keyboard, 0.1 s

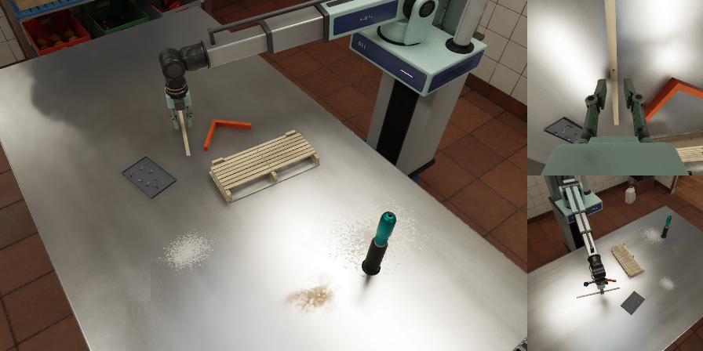R -269 958 1078, 0 100 0, 97 0 25, 29. Base. Camera 987, 0 75 66, 100 0 0

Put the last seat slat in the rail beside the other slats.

> f2 x6
